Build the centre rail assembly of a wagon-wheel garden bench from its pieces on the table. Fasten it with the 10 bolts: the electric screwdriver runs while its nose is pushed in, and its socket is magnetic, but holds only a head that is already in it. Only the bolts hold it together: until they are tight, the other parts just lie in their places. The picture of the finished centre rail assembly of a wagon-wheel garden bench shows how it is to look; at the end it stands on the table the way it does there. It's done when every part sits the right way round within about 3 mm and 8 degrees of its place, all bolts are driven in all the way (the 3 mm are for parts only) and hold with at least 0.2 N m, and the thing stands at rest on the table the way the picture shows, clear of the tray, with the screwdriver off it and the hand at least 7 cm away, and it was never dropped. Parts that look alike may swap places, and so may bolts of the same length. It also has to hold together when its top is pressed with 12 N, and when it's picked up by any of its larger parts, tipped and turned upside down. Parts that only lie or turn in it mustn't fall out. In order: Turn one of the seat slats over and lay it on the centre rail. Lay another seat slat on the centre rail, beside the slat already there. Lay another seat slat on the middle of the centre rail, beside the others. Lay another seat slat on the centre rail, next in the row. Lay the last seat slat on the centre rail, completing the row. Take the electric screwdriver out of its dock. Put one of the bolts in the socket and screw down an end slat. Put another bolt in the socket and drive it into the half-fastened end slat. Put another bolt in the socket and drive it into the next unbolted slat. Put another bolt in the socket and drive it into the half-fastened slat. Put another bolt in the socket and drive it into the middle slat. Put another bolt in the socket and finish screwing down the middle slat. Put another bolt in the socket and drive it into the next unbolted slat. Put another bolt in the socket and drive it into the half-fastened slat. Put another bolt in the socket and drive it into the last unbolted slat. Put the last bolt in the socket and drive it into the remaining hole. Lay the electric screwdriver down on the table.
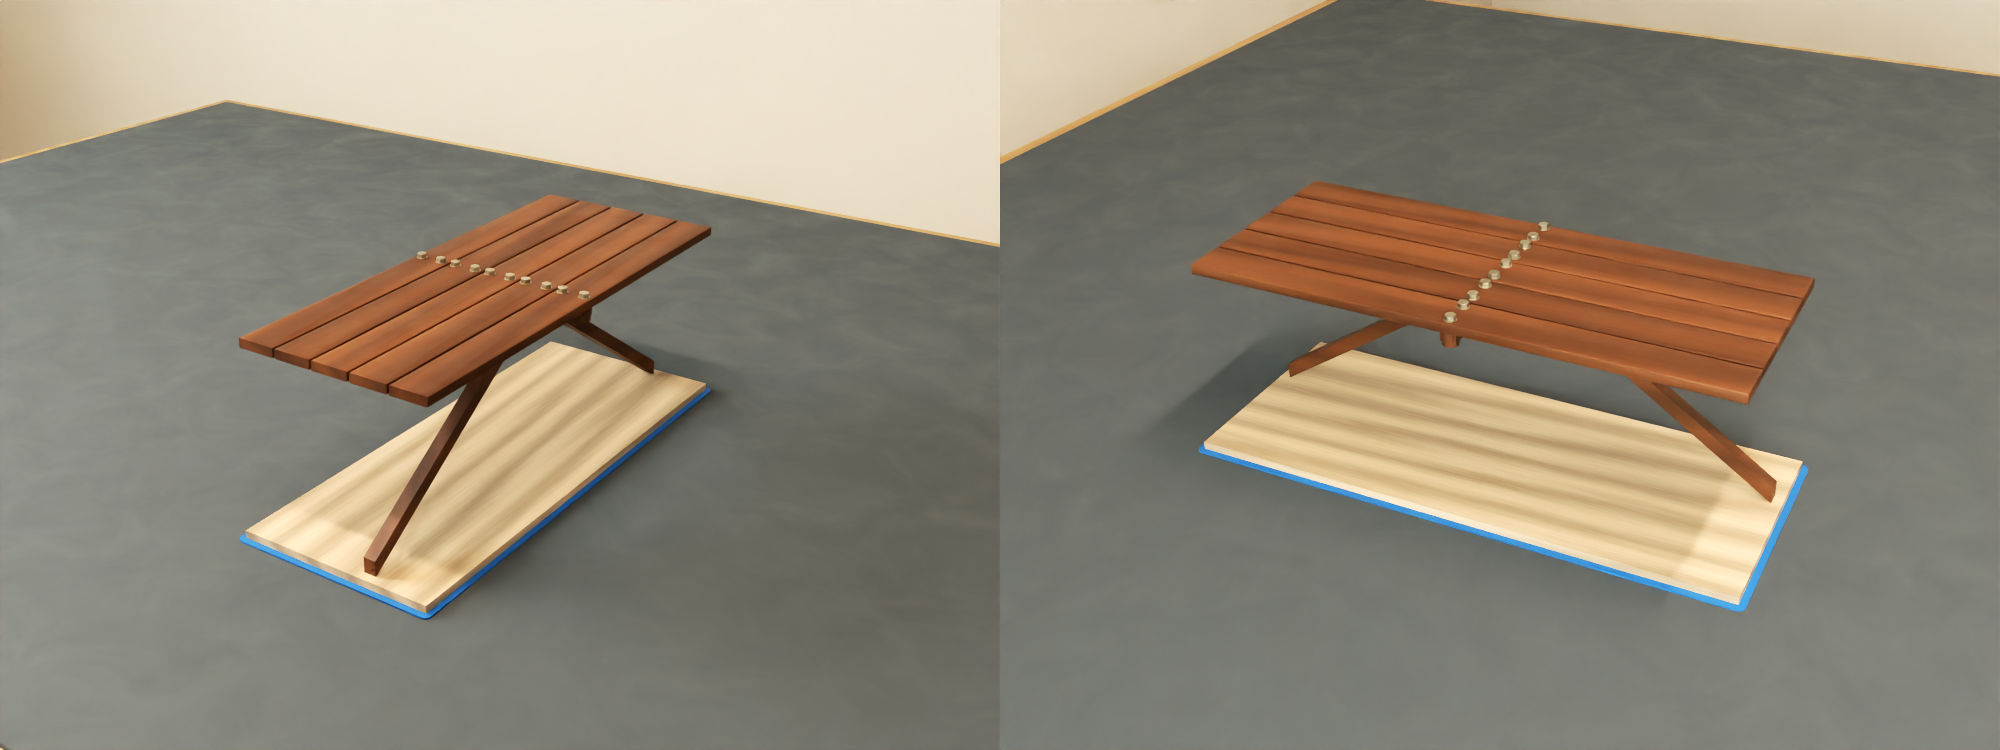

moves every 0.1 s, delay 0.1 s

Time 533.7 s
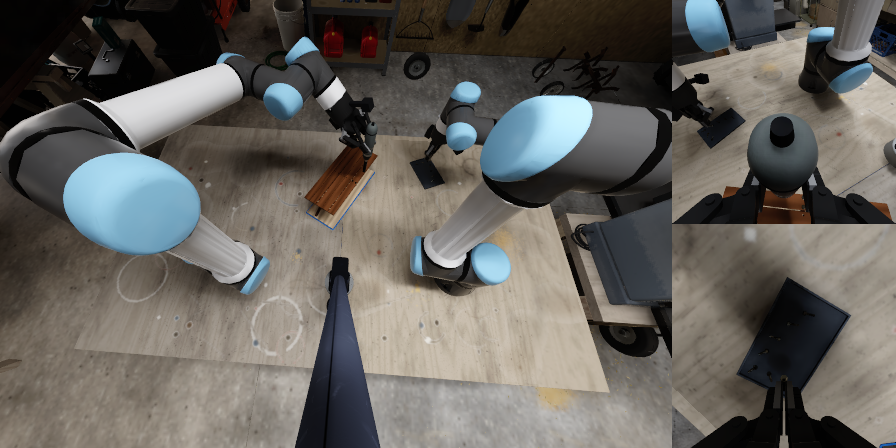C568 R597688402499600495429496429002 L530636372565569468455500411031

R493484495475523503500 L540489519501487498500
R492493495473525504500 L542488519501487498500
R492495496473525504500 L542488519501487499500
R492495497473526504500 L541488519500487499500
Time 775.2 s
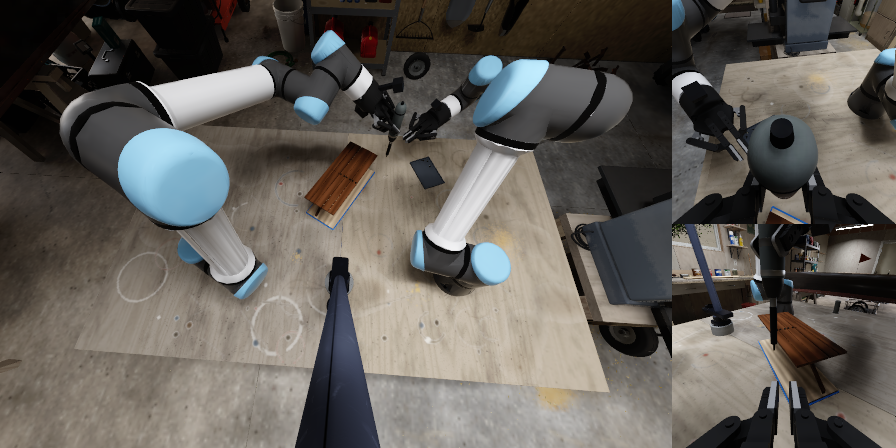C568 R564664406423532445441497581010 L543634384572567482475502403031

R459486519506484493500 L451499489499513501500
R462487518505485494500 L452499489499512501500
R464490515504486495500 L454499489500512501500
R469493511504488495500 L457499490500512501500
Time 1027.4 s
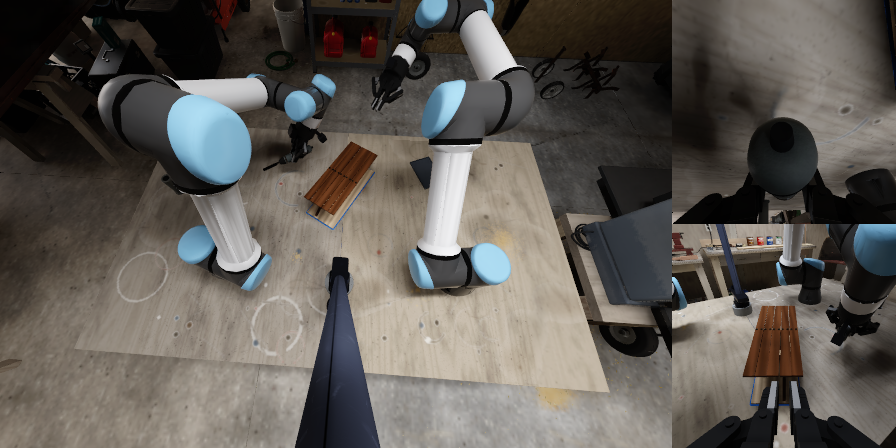C568 R538650427451549428417500556010 L456688399447581474538495407031

L489531505501494513500
L496528502
L499522500
L500515499
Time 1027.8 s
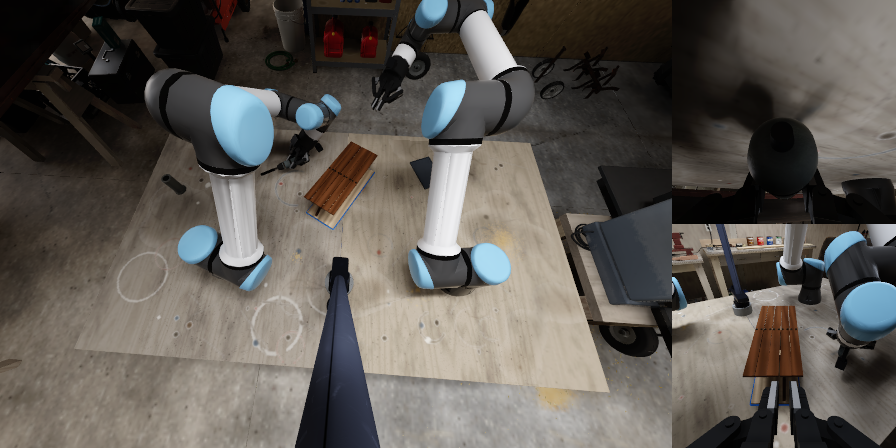C568 R538650427451549428417500556010 L453699401439574471543500410031

L500508499
hold
hold
hold
L500499500500500501500
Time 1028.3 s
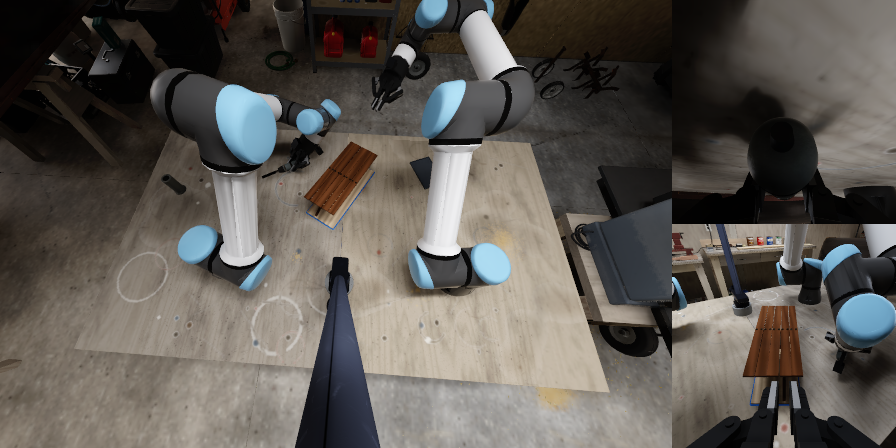C568 R538650427451549428417500556010 L453703400439574472543501410031

hold
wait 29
L500500500
L499502500
L499503500
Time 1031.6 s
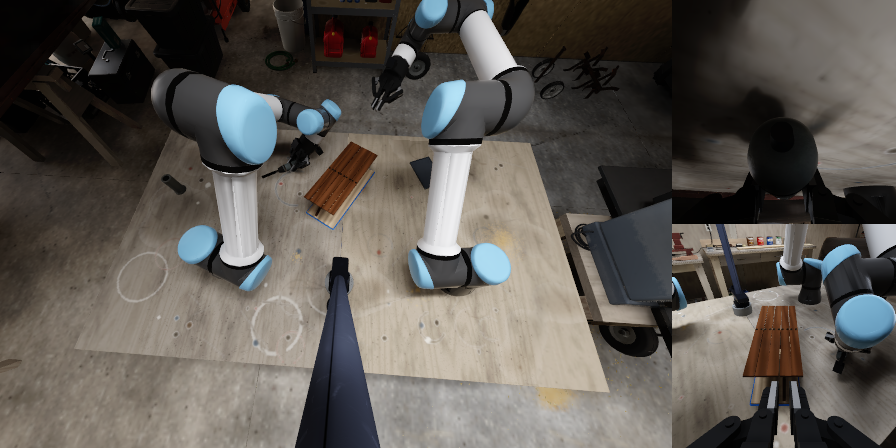C568 R538650427451549428417500556010 L453703400439574472543501410031

L499503500
L500503500
L500503501
L500503501
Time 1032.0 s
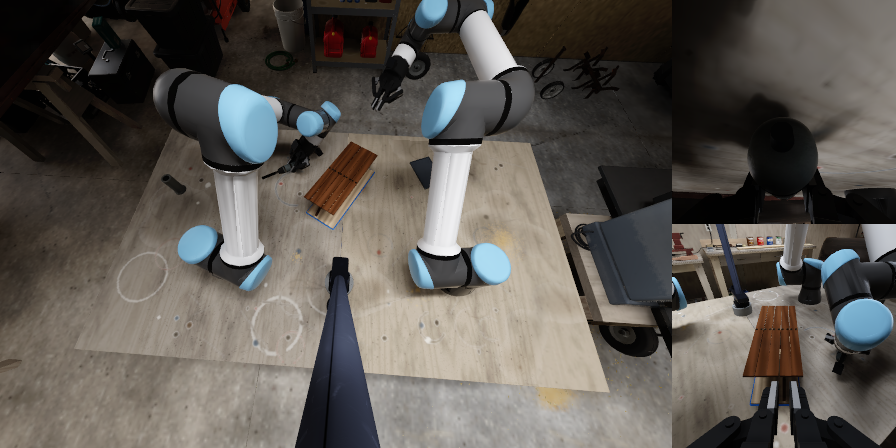C568 R538650427451549428417500556010 L452705400439574472543501410031

L500503500
L500502500
L500502500
L500499500
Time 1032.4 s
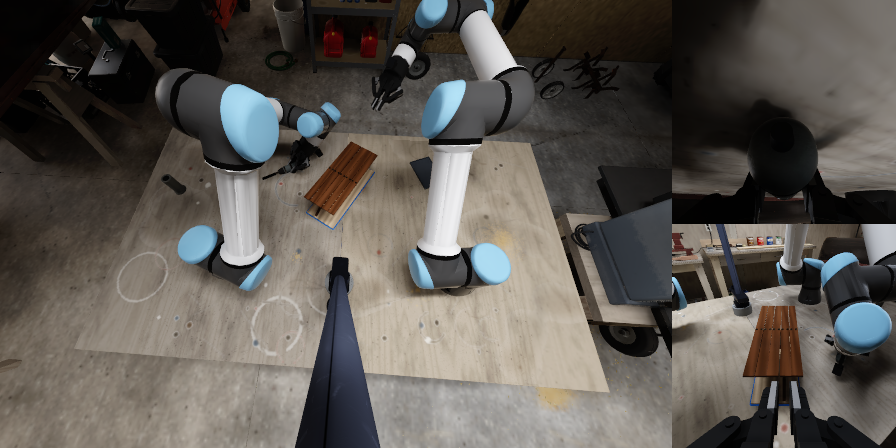C568 R538650427451549428417500556010 L452706400439574472543501410031

hold
hold
hold
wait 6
L500500500500500500519
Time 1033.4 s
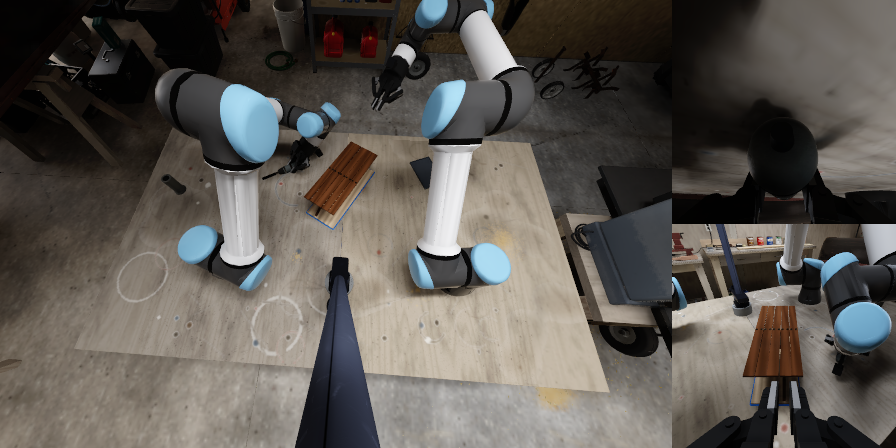C568 R538650427451549428417500556010 L452706400439574472543501410031

hold
hold
hold
L500499500
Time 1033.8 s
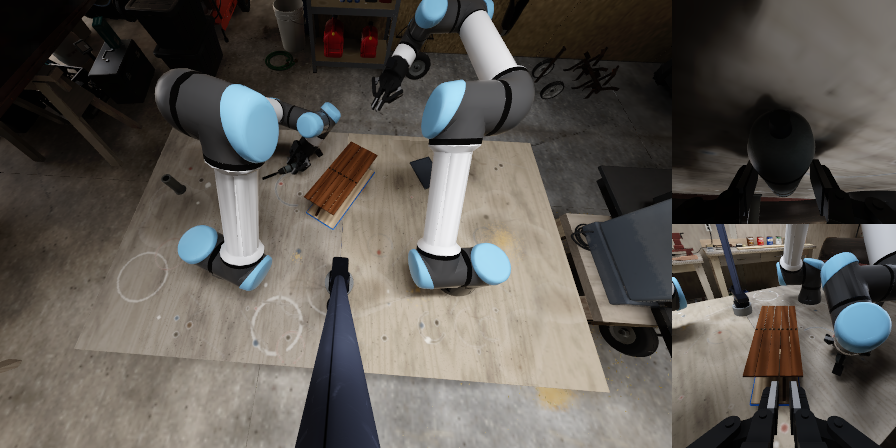C568 R538650427451549428417500556010 L452706400439574472543501410050

L500496500
L500492500
L500486500
L500480500
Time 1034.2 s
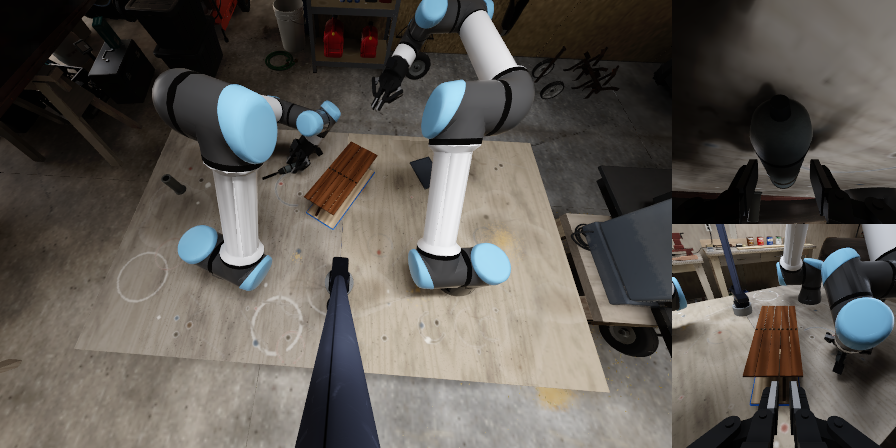C568 R538650427451549428417500556010 L452702400439574472543501410050

L500474500
L501470500
L502464501
L504459503
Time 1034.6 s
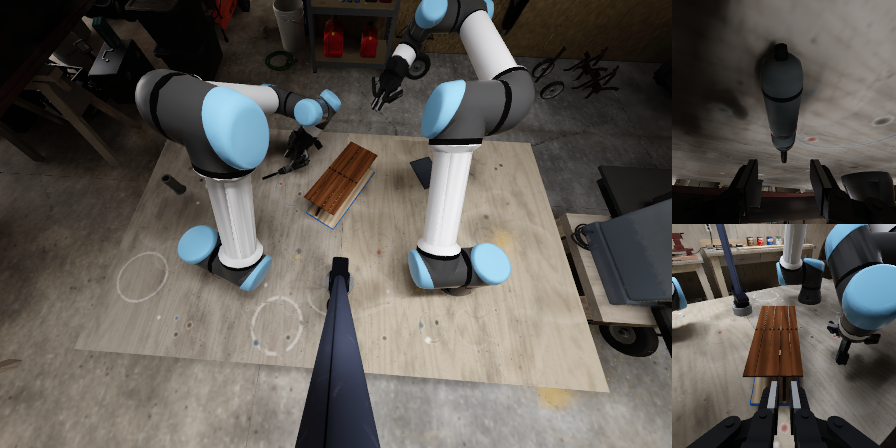C568 R538650427451549428417500556010 L452691400439574472542501409050

L507457504
L508459504
L508463504
L508469503
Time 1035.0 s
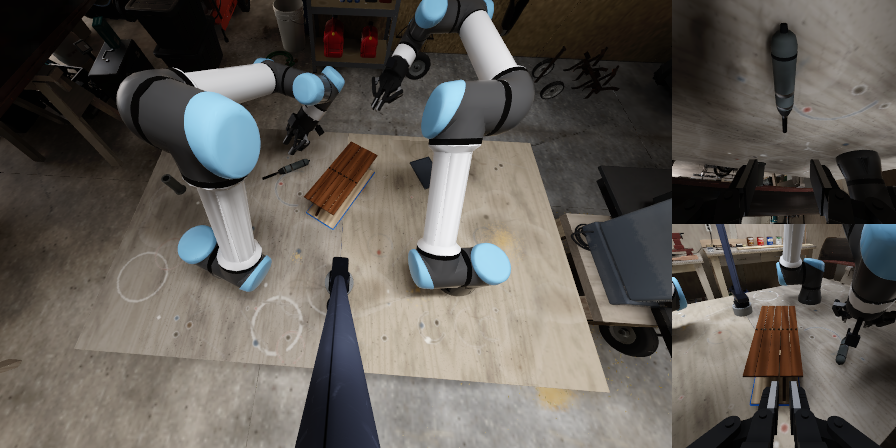C568 R538650427451549428417500556010 L456671402439574473542501409050

L507475503
L505480502
L503486502
L502491501
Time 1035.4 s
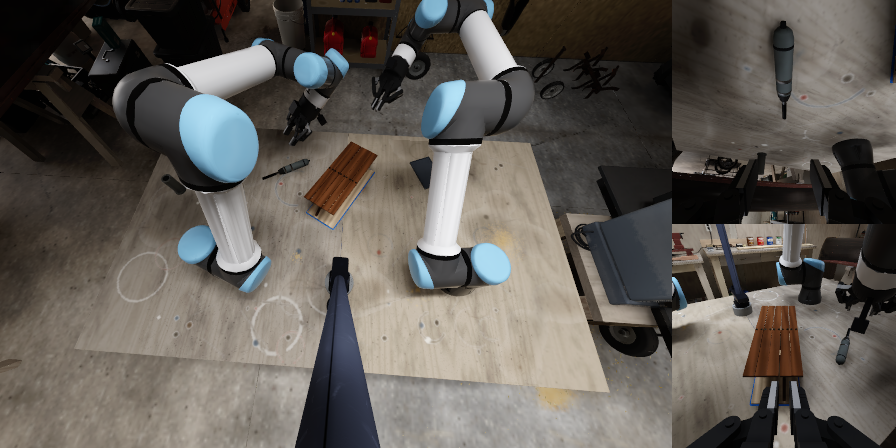C568 R538650427451549428417500556010 L458662403439574472542501409050

L501496501
hold
hold
hold
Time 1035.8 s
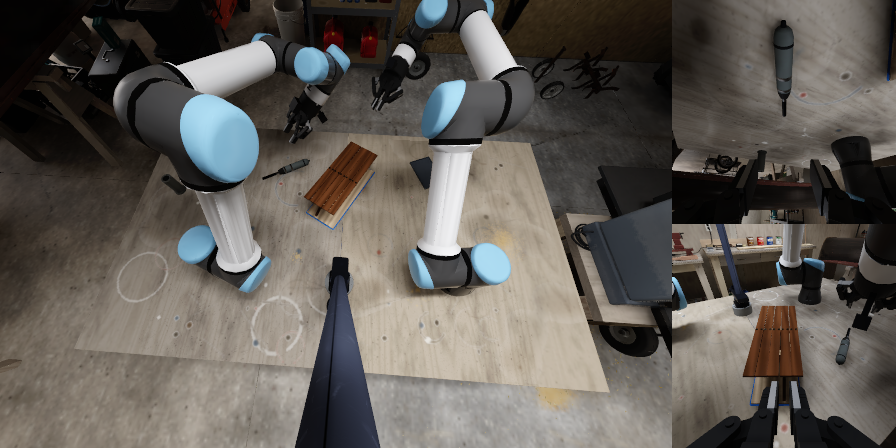C568 R538650427451549428417500556010 L458661403439574472543501410050

hold
hold
hold
hold
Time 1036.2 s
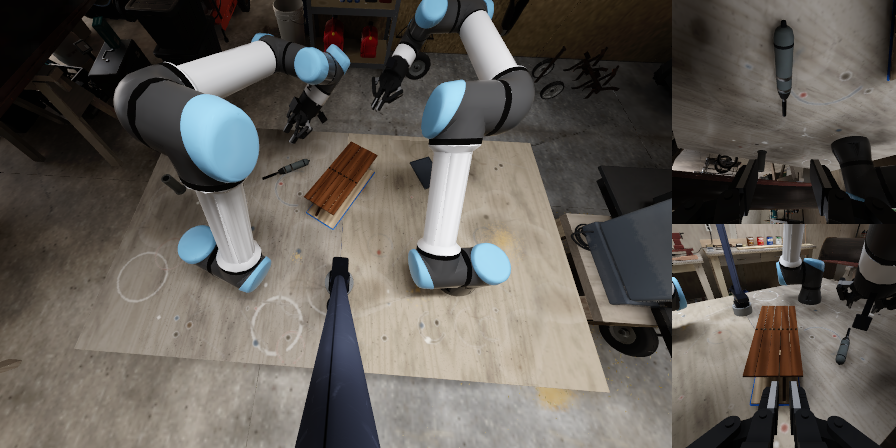C568 R538650427451549428417500556010 L458661403439574472543501410050

hold
hold
hold
hold
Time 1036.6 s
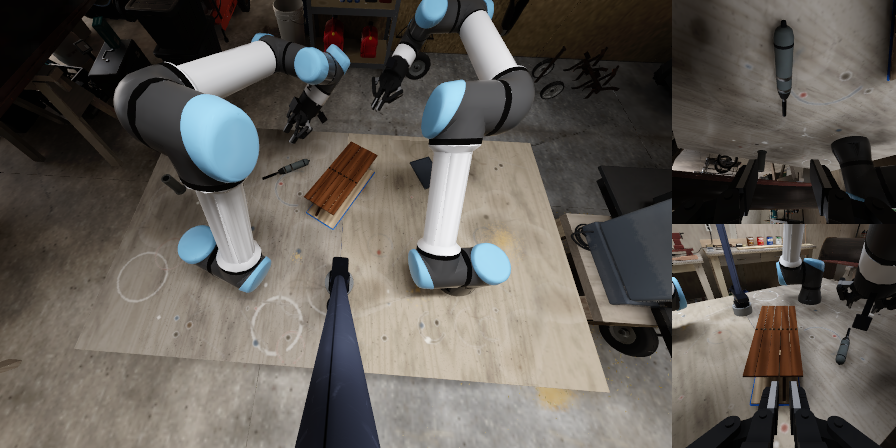C568 R538650427451549428417500556010 L458661403439574472543501410050

done
